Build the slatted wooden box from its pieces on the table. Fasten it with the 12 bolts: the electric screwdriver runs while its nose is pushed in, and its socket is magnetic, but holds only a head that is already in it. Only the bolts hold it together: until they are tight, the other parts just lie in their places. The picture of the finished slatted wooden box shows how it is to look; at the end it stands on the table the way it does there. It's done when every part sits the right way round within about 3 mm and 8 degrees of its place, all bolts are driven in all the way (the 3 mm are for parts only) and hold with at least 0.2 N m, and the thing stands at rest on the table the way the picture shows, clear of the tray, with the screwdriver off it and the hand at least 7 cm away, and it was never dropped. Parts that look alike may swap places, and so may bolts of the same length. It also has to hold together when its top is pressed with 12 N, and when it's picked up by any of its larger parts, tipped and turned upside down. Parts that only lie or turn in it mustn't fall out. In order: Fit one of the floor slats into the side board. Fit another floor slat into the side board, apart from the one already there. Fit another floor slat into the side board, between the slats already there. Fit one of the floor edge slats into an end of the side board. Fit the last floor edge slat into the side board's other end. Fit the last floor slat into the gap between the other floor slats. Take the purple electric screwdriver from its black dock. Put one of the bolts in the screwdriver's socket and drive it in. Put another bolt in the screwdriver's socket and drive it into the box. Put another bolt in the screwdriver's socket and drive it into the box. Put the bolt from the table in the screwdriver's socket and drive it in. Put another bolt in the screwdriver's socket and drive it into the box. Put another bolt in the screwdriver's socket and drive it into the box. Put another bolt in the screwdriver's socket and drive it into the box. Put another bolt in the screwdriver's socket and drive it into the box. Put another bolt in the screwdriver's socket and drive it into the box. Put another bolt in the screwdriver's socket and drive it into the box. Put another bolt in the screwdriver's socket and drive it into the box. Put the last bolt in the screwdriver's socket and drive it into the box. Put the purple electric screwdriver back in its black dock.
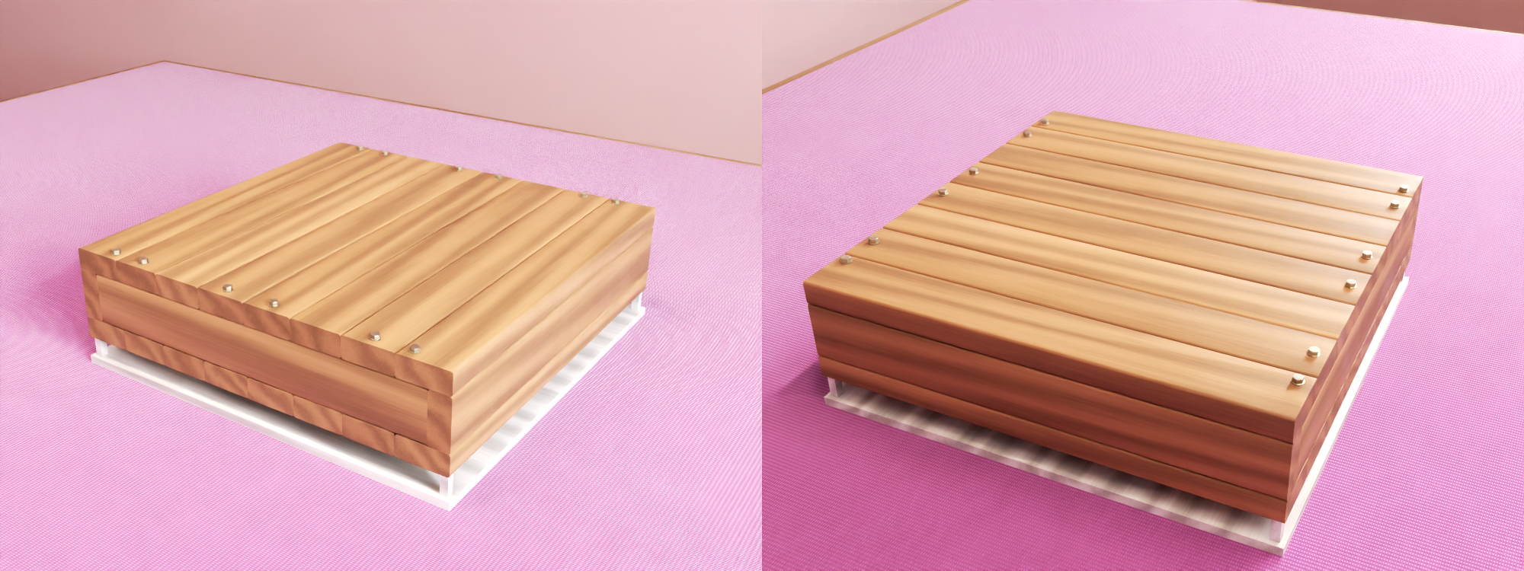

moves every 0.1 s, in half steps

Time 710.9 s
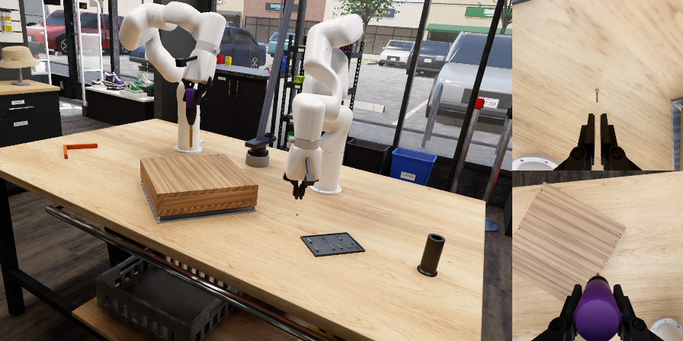C520 R452558569480593469419501558036e386508658 L545615518500600507401500489006e566495599

R502510499 L498538501
R500508500 L500546500
R498508501 L501544502
R498506501 L501536502
R499504498 L501524502
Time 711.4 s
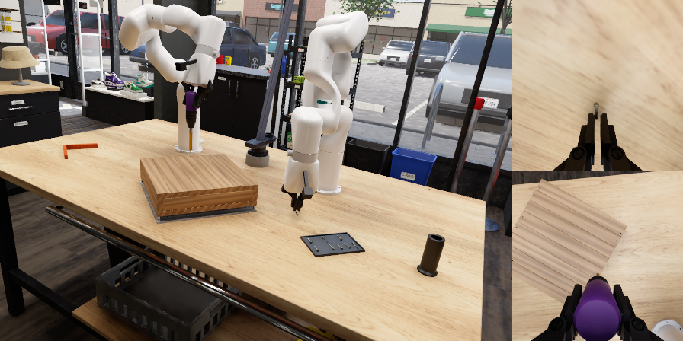C520 R452561569479593469419501558036e386508658 L545625518500600508401500489006e566492585

R499502498 L500516500
L499508498
R499502498 L501504497
R496502498 L502502496
hold
